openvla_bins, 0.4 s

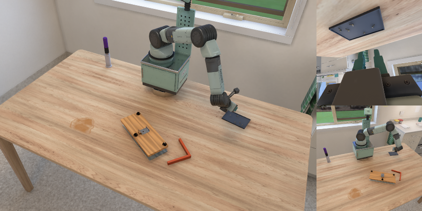R 433 10 1592, 54 20 81, -65 -51 56, 24. Camera 1160, 1 -75 -66

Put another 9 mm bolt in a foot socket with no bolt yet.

162 147 171 146 139 111 66
